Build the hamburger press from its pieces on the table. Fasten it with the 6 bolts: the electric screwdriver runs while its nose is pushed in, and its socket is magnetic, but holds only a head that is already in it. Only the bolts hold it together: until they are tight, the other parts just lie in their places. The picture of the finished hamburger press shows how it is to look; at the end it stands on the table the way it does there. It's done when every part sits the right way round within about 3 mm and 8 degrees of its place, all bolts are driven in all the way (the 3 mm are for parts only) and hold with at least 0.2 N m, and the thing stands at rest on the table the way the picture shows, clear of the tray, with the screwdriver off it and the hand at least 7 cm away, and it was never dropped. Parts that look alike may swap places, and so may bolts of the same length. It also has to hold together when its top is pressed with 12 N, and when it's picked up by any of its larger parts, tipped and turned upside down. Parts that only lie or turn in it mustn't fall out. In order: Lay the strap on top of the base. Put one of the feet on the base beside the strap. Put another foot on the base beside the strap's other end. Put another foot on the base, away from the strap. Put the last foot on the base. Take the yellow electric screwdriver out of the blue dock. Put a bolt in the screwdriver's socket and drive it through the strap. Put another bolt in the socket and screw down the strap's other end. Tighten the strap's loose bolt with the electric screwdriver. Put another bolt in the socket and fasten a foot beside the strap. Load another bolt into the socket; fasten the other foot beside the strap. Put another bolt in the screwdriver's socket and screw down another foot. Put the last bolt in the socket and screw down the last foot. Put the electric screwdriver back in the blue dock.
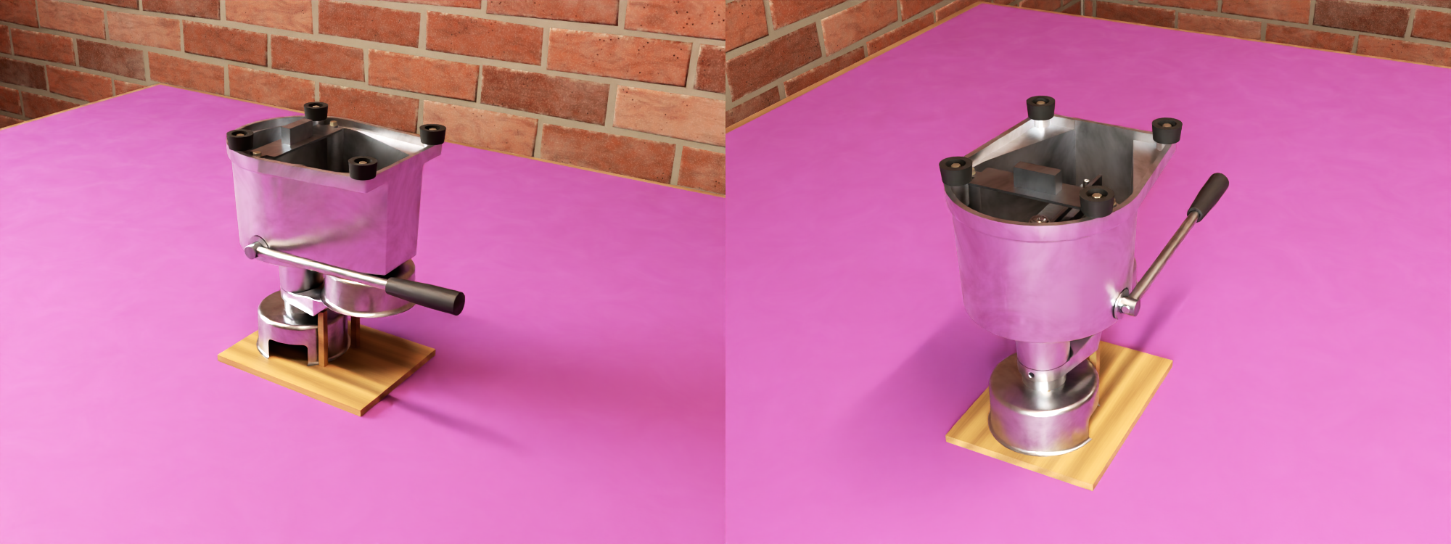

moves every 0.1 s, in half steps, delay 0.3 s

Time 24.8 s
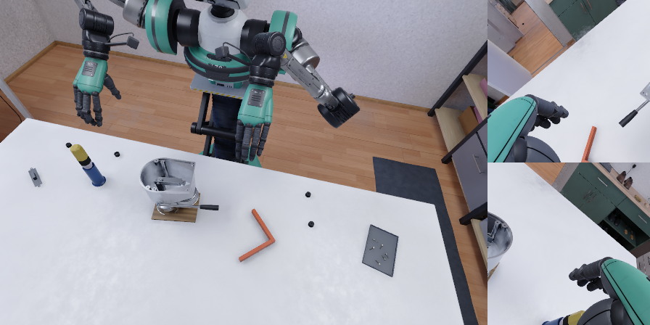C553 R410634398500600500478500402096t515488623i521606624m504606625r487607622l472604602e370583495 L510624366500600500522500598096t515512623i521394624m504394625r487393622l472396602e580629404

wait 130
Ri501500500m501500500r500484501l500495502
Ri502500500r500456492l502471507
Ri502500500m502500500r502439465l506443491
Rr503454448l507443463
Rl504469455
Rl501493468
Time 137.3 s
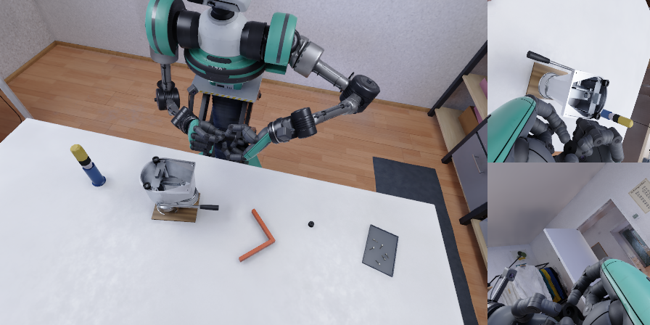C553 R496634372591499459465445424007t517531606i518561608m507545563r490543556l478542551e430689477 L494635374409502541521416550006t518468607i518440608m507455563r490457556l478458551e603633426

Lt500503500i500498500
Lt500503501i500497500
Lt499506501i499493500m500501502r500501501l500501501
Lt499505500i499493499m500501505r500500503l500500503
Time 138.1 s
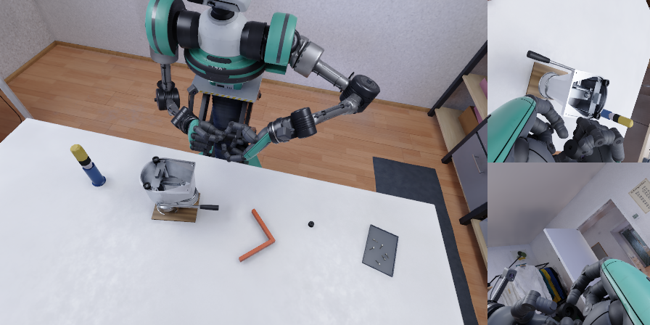C553 R496634372591499459465445424007t517531607i519561608m507545563r490543556l478542551e430689477 L494635375409502541521416550017t517476607i517431608m507456567r490457558l478458553e603632426

Lr500500502l500500502
Lr500500502
Lr500500502
Ll500501501
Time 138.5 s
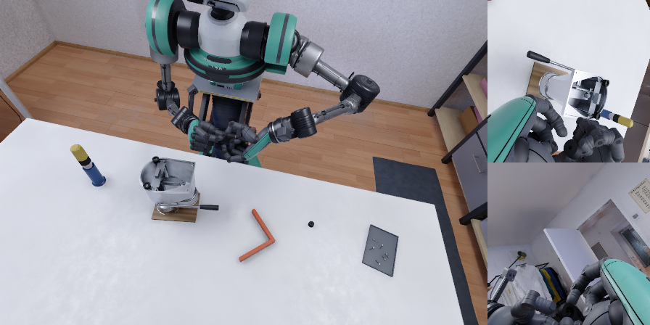C553 R496634372591499459465445424007t517531607i519561608m507545563r490543556l478542551e430689477 L494635375409502541521416550018t517476606i517430607m507456574r490460564l479460559e603632426

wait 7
Rt500503498
hold
hold
hold
hold
hold
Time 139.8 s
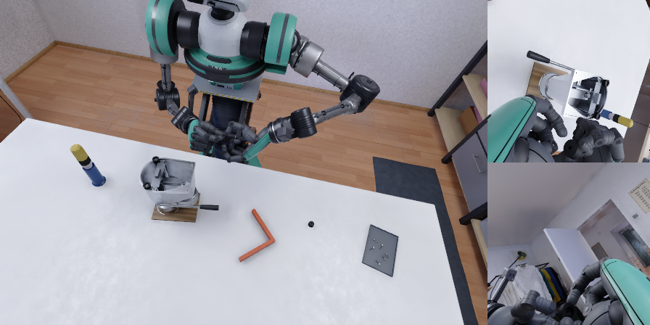C553 R496634372591499459465445424007t517531607i519561608m507545563r490543556l478542551e430689477 L494635375409502541521416550018t517476606i517430607m507456574r490460566l478461560e603632426

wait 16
Rt501503498
R497498501 L503500499
R489500506 L510498497
R478500513 L523498492
R460500519502500505500t499504498 L540502485498502499500
R452500520505500510500 L554508478493504495500
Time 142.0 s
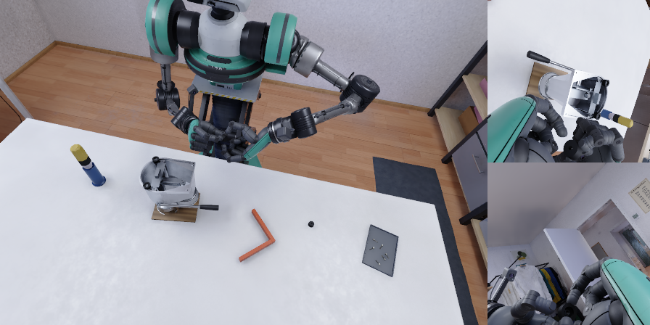C553 R496634372591499459465445424007t518531607i519561608m507545563r490543556l478542551e429689477 L494635375409502541521416550018t517476606i517430607m507456574r490460566l478461560e603632426

R456502515510498519500 L562520472487510491500
R467508509515498527500 L565530471480514486500
R476510501517500534500 L561538474474516484500
R484510496517500534500t500504497 L555540479472518483500
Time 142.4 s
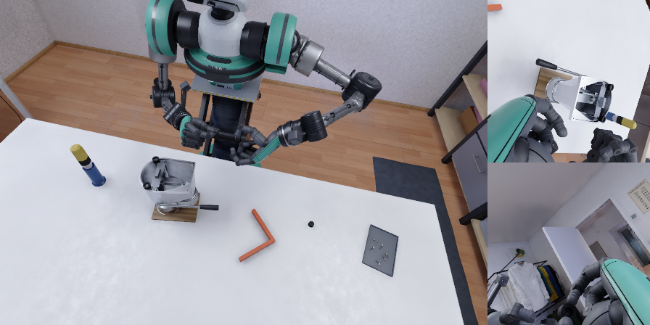C553 R489635376591503459467445423007t518531607i519561608m507545563r490543556l478542551e423689481 L502636372409504542521417551018t517476606i517430607m507456574r490460566l478461560e605631428

R489508496517498534500 L550542481473520481500
R489508496517498534500 L548542482471518480500
R487510495519498535500 L547542484471518480500
R487512495518500537500 L549542485473518481500
